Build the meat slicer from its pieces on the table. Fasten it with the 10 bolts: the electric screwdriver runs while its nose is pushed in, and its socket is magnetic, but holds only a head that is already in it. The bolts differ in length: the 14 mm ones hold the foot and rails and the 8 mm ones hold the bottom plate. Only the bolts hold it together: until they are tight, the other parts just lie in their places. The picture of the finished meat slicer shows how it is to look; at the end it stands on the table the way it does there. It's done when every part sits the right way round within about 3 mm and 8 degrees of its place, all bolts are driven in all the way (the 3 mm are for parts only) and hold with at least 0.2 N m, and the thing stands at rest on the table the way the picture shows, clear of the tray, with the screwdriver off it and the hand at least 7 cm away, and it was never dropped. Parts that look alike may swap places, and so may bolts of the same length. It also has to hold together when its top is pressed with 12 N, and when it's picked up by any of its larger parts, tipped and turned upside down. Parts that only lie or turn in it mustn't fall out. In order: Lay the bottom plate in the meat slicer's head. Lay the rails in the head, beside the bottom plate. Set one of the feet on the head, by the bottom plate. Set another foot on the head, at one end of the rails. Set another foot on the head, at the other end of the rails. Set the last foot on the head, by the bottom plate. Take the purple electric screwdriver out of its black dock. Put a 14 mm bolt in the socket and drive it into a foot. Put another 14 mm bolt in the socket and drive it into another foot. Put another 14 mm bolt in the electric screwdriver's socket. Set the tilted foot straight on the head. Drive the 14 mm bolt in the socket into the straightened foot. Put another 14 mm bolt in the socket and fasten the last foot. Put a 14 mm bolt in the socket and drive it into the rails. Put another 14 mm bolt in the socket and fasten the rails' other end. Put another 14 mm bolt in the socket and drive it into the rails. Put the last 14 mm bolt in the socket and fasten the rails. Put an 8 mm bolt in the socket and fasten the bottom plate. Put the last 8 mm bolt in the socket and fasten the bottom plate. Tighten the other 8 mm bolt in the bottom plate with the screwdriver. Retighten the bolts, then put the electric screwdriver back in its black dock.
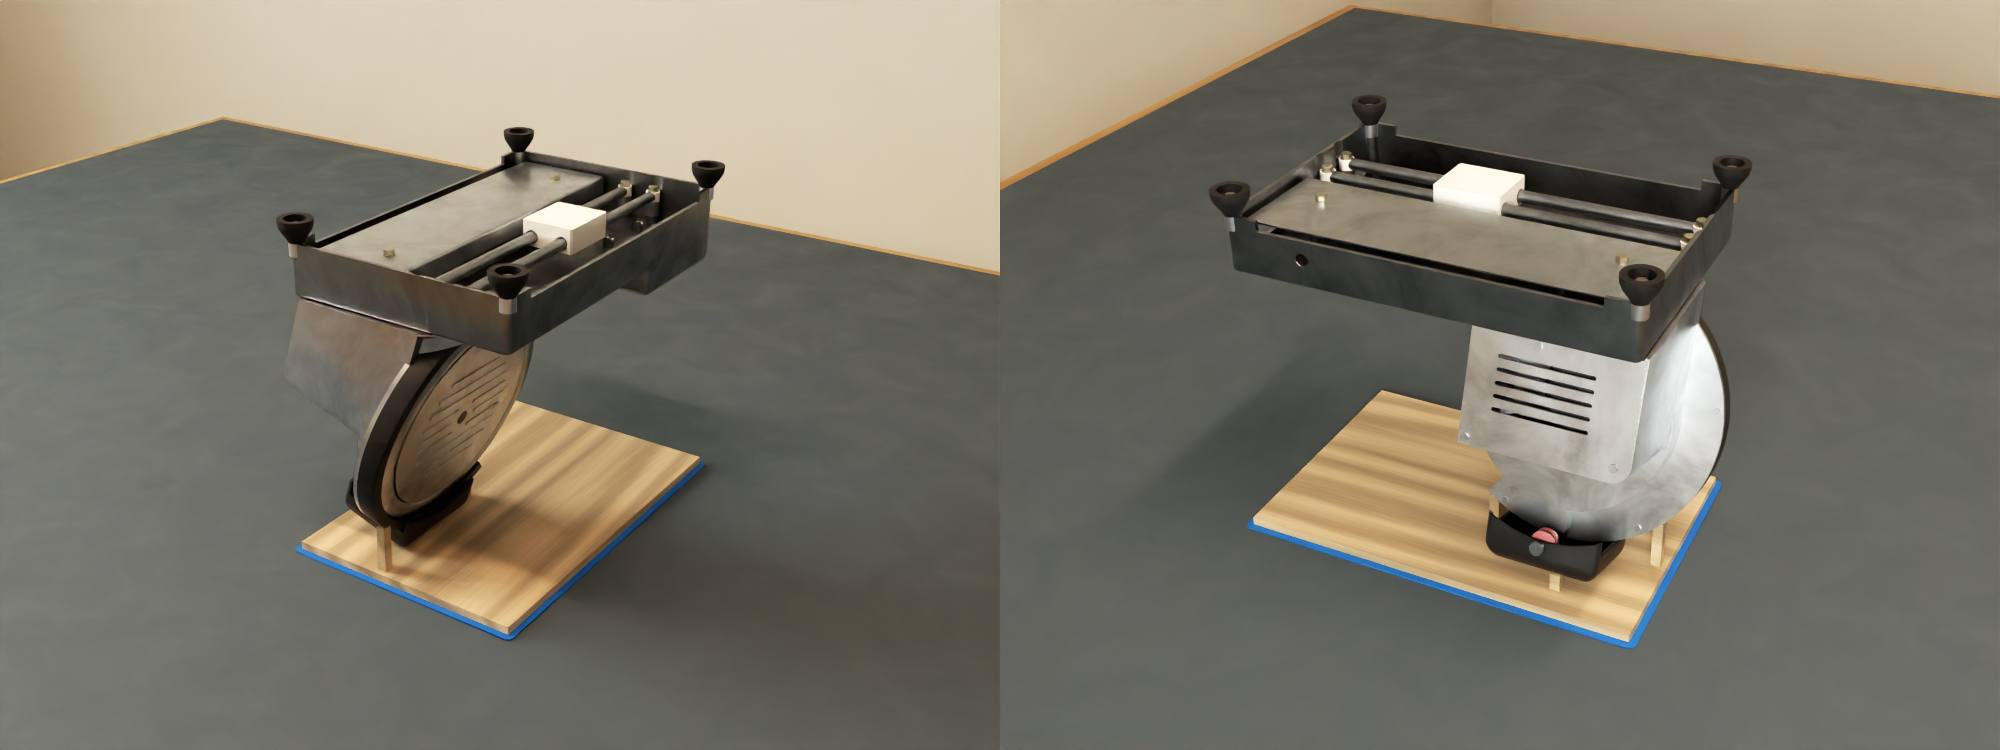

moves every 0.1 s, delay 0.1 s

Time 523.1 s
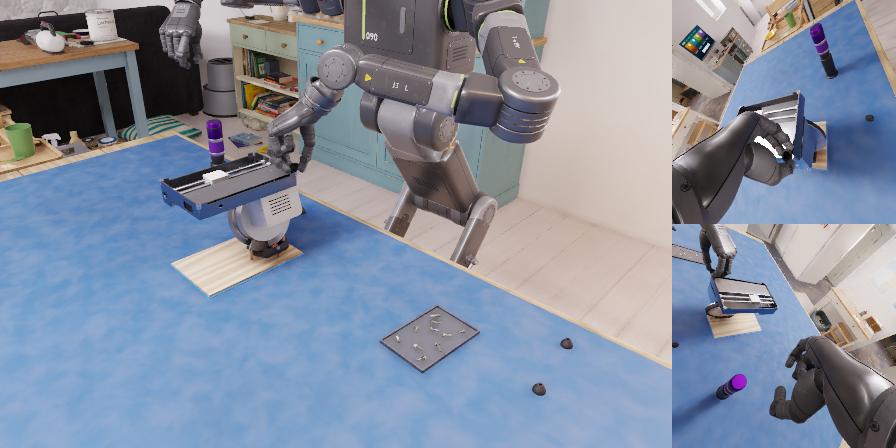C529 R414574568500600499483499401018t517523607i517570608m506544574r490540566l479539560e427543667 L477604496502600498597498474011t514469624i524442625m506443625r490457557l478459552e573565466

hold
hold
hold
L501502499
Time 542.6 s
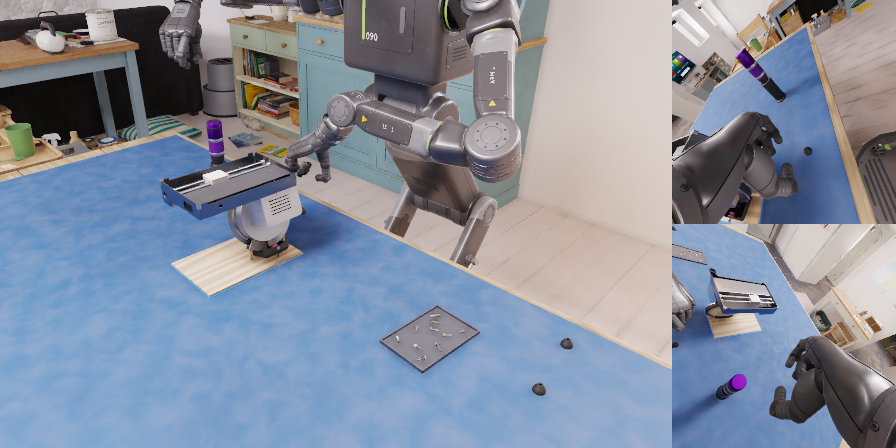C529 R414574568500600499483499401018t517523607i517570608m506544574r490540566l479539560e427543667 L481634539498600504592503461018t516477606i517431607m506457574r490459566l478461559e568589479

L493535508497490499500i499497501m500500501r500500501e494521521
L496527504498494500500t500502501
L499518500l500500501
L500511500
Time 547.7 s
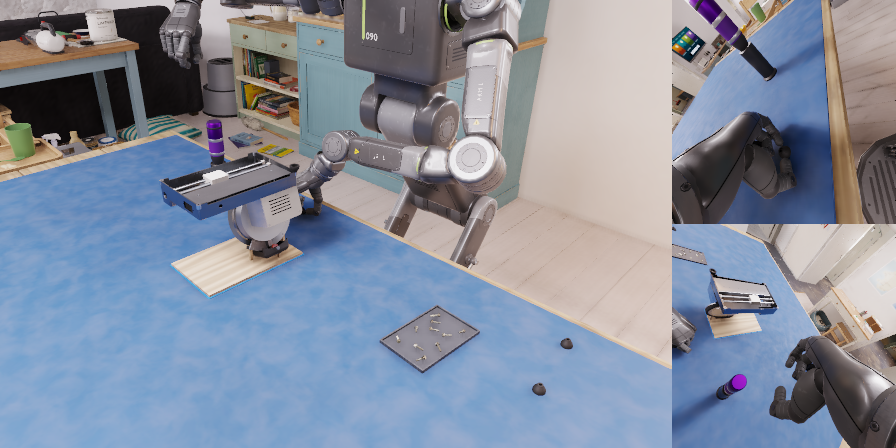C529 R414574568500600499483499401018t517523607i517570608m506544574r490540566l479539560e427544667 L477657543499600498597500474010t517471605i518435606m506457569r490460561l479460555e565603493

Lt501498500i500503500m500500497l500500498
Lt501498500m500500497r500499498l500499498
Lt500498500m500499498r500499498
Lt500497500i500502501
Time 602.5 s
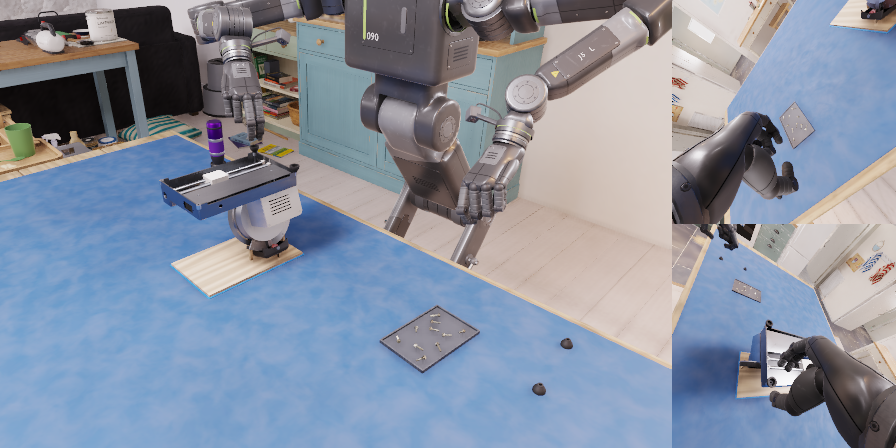C529 R454595521500600497526497404038t515520624i524573625m507574625r490540566l479539559e416558617 L564618462514598484578499562018t517476606i517430607m506457574r490460566l479461559e639523494

L535528470501504499500
L533526467503506501500
L531523466504507503500
L526519468505507504500
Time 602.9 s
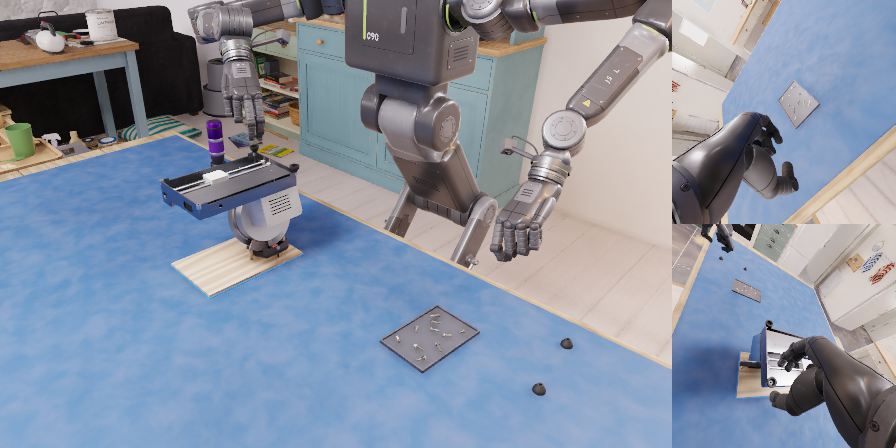C529 R454595521500600497526497404038t515520624i524573625m507574626r490540566l479539559e416558617 L578630450514598486582497557018t517476606i517430607m506457574r490460566l479461559e638523494

L524517469505507504500
L522516470505506505500
L521516471505506505500
L520518473505506505500
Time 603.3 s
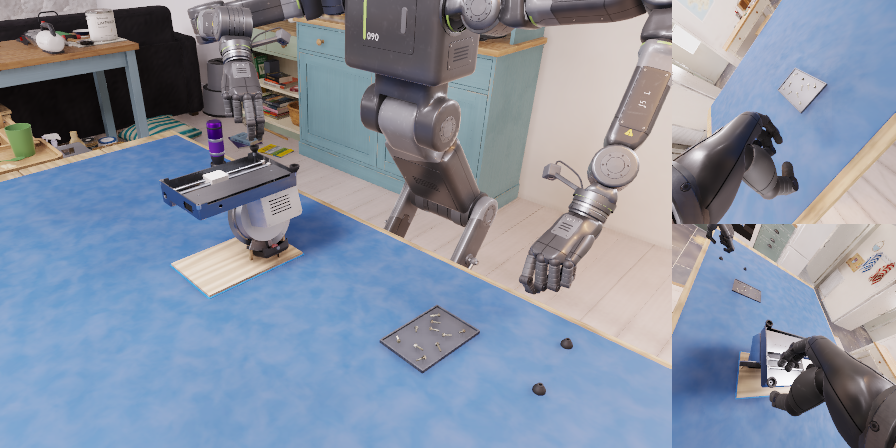C529 R454595521500600497526497404038t515520624i524573625m507574626r490540566l479539559e416558617 L588637438507599492587498549018t517476606i517430607m506457574r490460566l479461559e633524487

L519521475505506504500
L516521481504504503500
L511518489502502502500
L504513495501501501500
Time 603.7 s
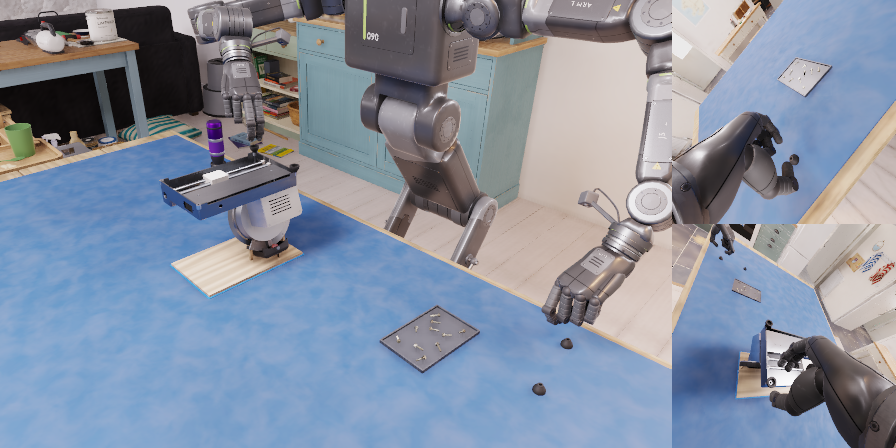C529 R454595521500600497526497404038t515520624i524573625m507574625r490540566l479539559e416558617 L595645429501600498590500543018t517476606i517430607m506457574r490460566l479461559e630536483

L500509499
L499504500
hold
hold
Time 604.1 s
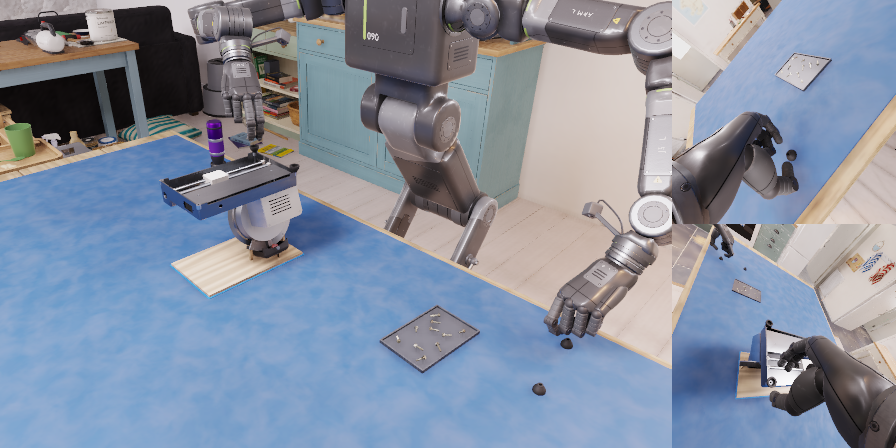C529 R454595521500600497526497404038t515520624i524573625m507574626r490540566l479539559e416558617 L595649428500600499591500542018t517476606i517430607m506457574r490460566l479461559e631543484

hold
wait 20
L499502500
L499507499
L498511498
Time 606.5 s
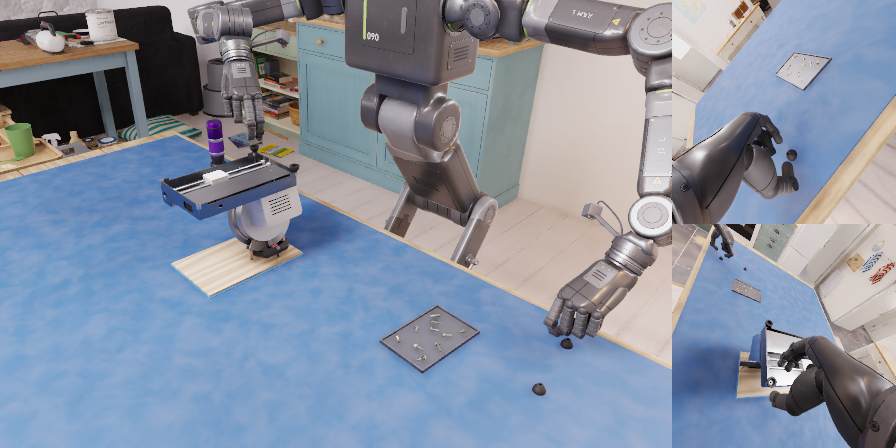C529 R454595521500600497526497404038t515520624i524573625m507574626r490540566l479539559e416558617 L595650428500600499591500542018t517476606i517430607m506457574r490460566l479461559e631544484

L498511497
L498510498
L499509499
L499507501
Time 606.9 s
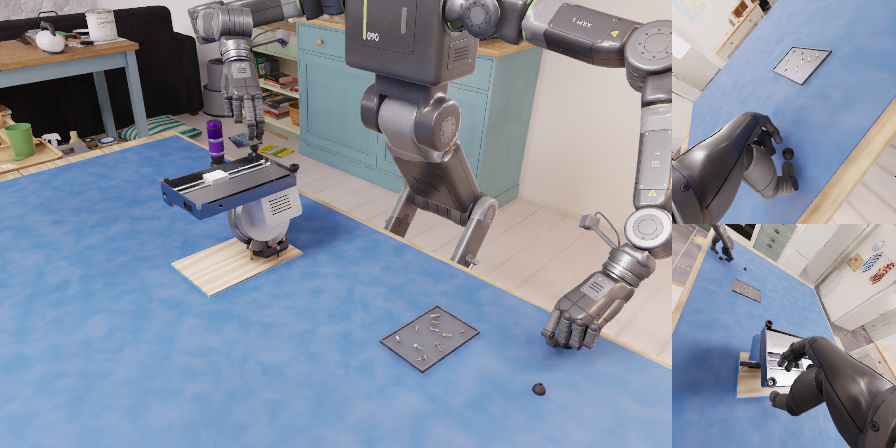C529 R454595521500600497526497404038t515520624i524573625m507574626r490540566l479539559e416558617 L595655426500600499591500542018t517476606i517430607m506457574r490460566l479461559e631550485

L500505501
L500503501
L499502501
L499502501i500499501
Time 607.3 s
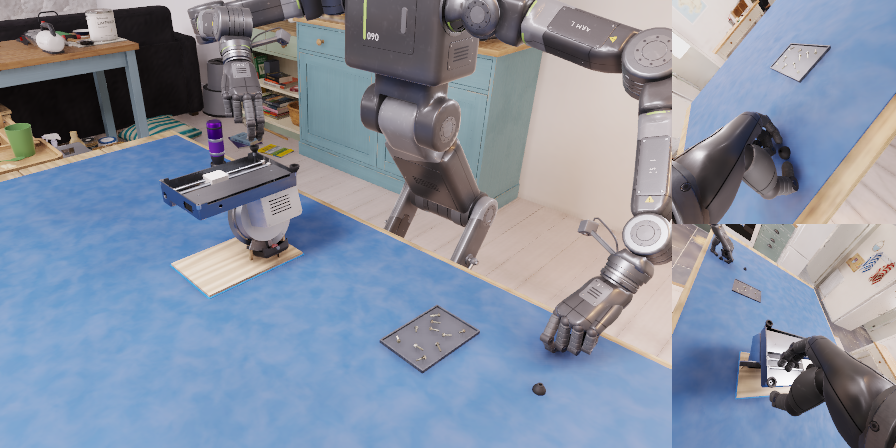C529 R454595521500600497526497404038t515520624i524573625m507574626r490540566l479539559e416558617 L595657426500600499591500542017t517476606i517430607m506457574r490460566l479461559e631553485

hold
Lt499501501
Lt500498501i500501502
Lt500499500i500501501
Lt500496499i500503499m500500497r500500498l500499498
Lt500495499i500504499r500500497l501500497
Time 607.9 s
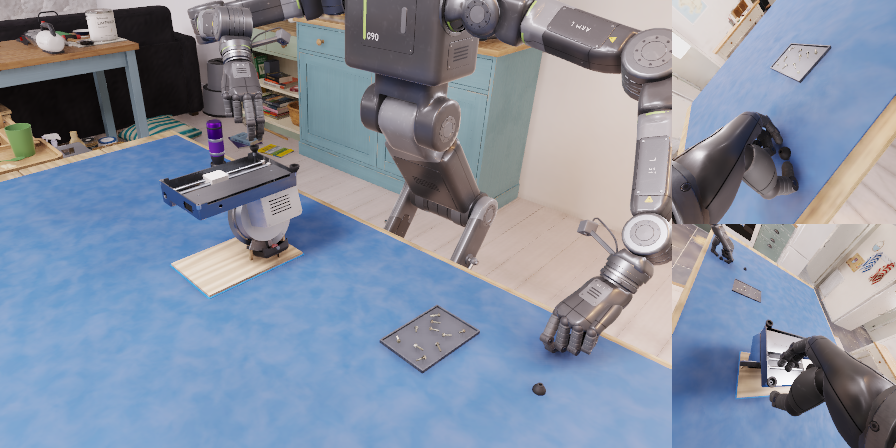C529 R454595522500600497526497404038t515520624i524573625m507574626r490540566l479539559e416558617 L595657426500600499591500542016t517476606i517431607m506457574r490460566l479461559e631554485

Lm500500497l501500497
L500501501m500500497r500500497l501500498
Lt500498500i500502500m500500497r500500497l500500498
Lt500498500m500500497l500500498
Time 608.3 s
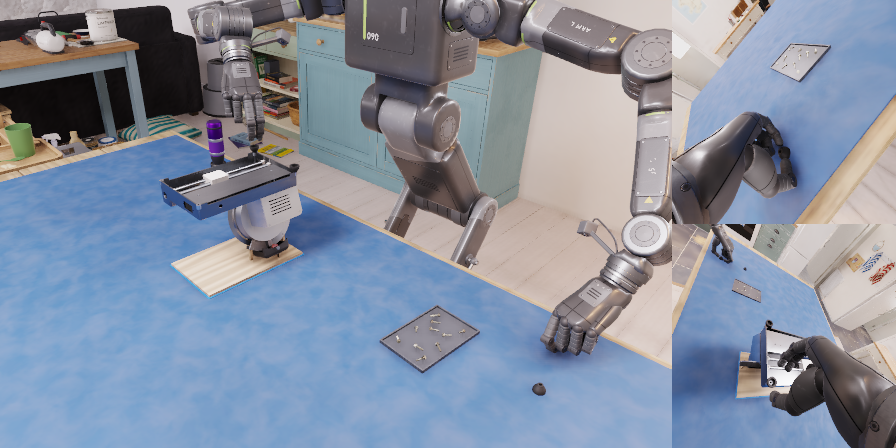C529 R454595521500600497526497404038t515520624i524573625m507574626r490540566l479539559e416558617 L595657426500600499591500542011t517471605i518435606m506457571r490460563l479461556e631554485

Lt500498500i500502500m500500497r500500497l500500498
Lt500498500i500502500m500500497l500499498
Lt501498500i500502500m500500497r500499498
L500501501500500499500t501498500i500502500l500499499
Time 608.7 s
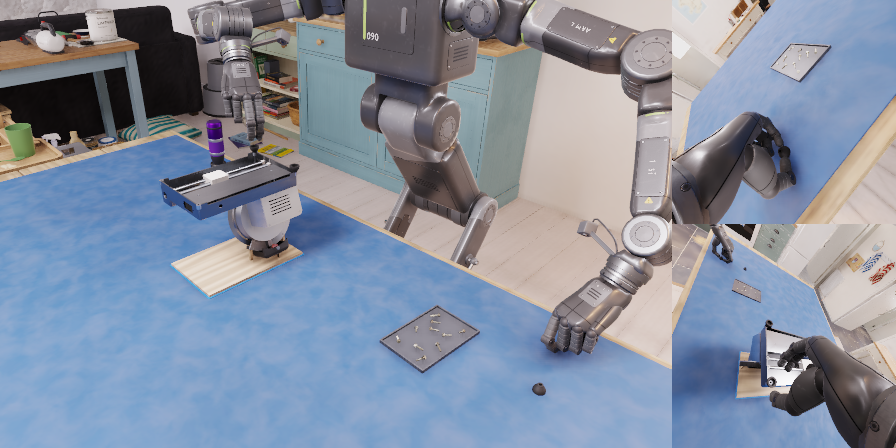C529 R454595521500600497526497404038t515520624i524573625m507574626r490540566l479539559e416558617 L595657426500600499591500542007t517469605i518436606m506457567r490460559l479461554e631554485

Lt501498500i500502501m500499498r499499499l500499499
Li500502501r499499499
Lt500498500i500502501l500499499
L501501502t500497499i500503500r500499499
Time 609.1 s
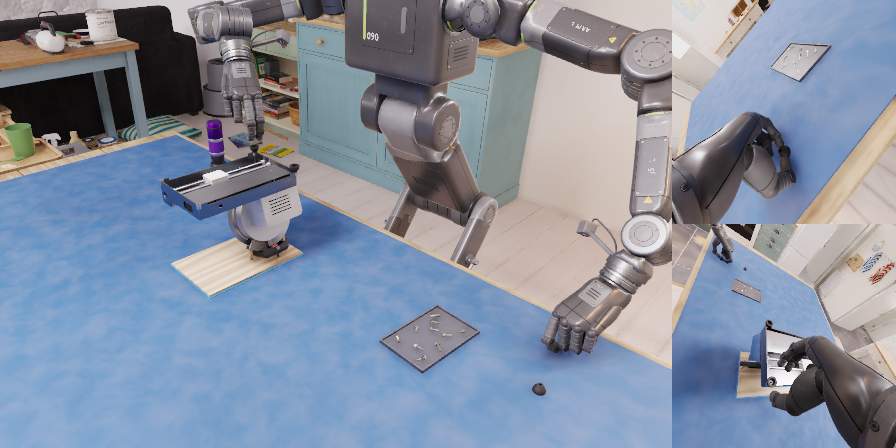C529 R454595521500600497526497404038t515520624i524573625m507574625r490540566l479539559e416558617 L594657426501600499591500542006t518468605i518438606m506456564r490459558l479459552e631554485

Lr500499499
hold
Lr500499499
Lt500497499
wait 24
Li500504499
hold
hold
hold
hold
hold
hold
hold
hold
hold
hold
hold
hold
Li501504499
Rt500501500i500501501m500499500 L500500502
R499498500500500499500t500505499i500499500m500497499r500501499 L500498501
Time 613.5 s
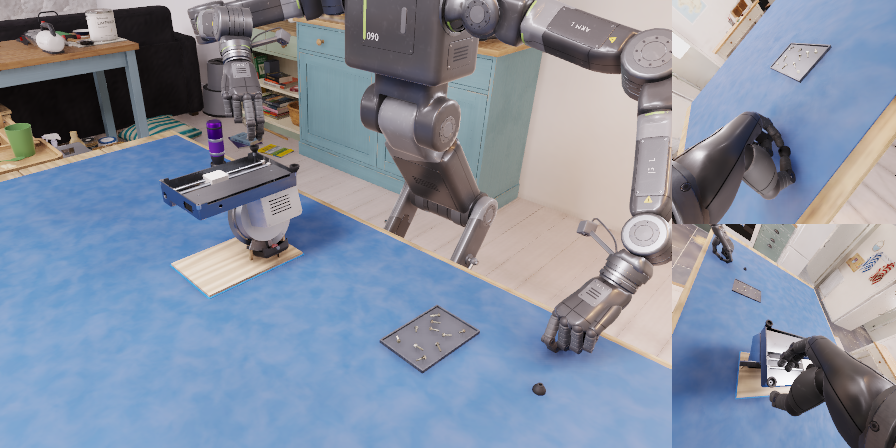C529 R454595521500600497526497404038t515520624i524573625m507574626r490540566l479539559e416558617 L595657426500600499591500542006t517468605i518438606m506456564r490457556l478458551e631554485

R499495499500501497500t501509499i499497500m500496499r500500497l500500497 L500493501500500500500
R499492498499501495500t500500501i500499500m499500500r500500501l500500501 L499485502500500501500
R499490498499501494500t500497500m500501500r500500501l500500501 L495477503499501503500
R499488497499502493500t500495500 L489471506499502507500
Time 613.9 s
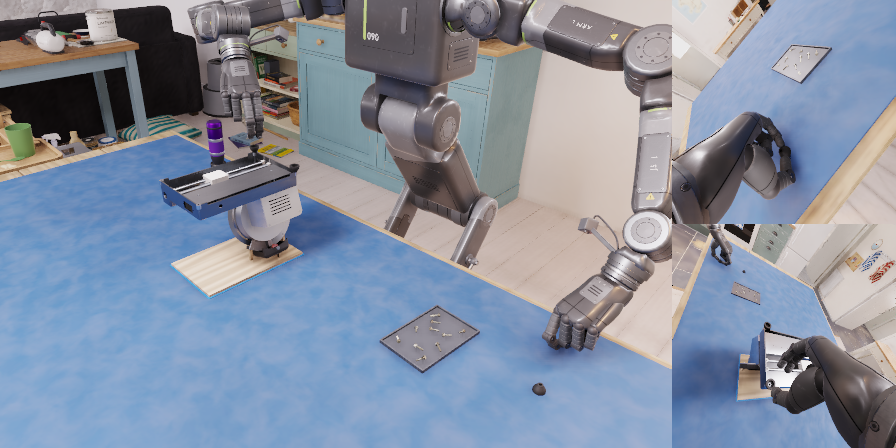C529 R454594521504600496525496403030t515526624i523571625m506571625r490540564l479539558e416558617 L595655426500600499591500542006t517468606i518438607m506456564r490457556l478458551e631551485

R499486496500502492500t500498500m500501500 L482468510500504512500
R499486496500502491500 L475466515500506518500
R499485495499502491500 L470465519499507522500
R499485495499502491500 L465464521498507525500
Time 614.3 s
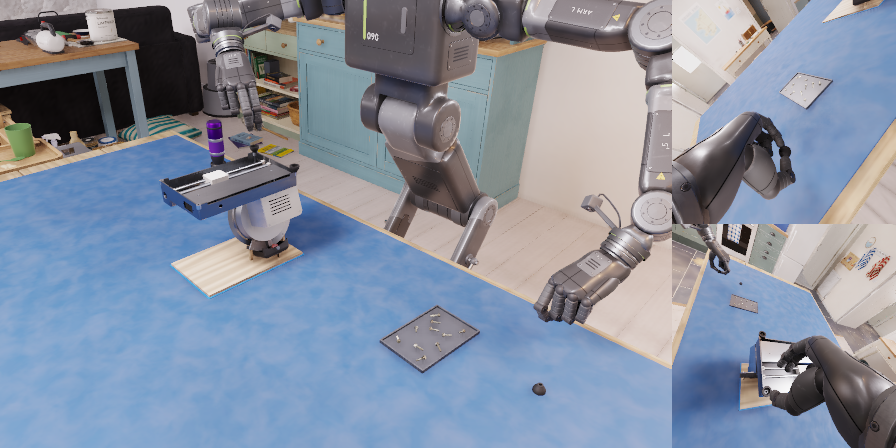C529 R455589519514599496522493403036t515521624i524572625m506572625r490540566l478539560e416557617 L588643430485599498592514537006t517468606i518438607m506456564r490457556l478458551e631540483

R499485495499502490500 L463463522499507526500t500497499
R498484495499502490500 L462463523499507526500
R498483494499502489500 L461463523499507525500t500496499
R498482493499502488500e499497496 L460464523499506524500i500504499
